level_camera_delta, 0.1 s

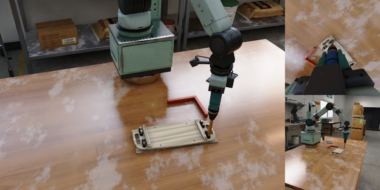R 246 601 776, 1 100 0, -34 1 -94, 36. Camera 1541, 0 59 81, 100 0 0

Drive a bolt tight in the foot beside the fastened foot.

R500502500500500500490
